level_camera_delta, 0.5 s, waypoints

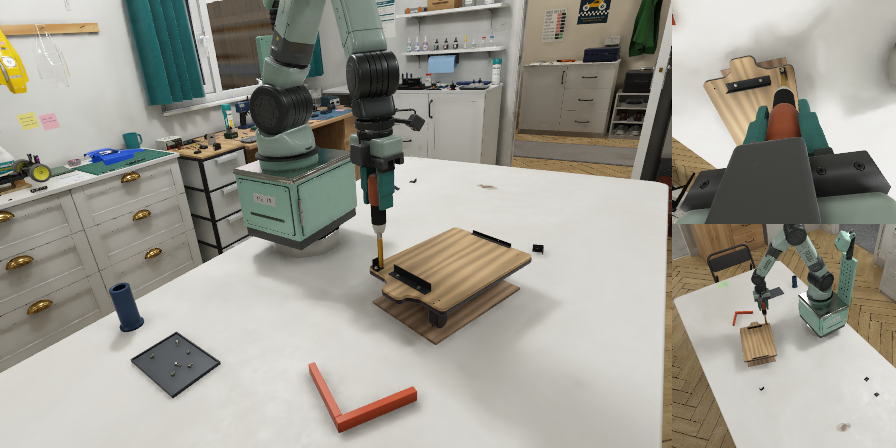R 58 282 725, 1 100 0, -58 0 81, 34. Camera 517, -3 41 91, 100 8 0

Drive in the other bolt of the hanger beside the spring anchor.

R499499500500500501466
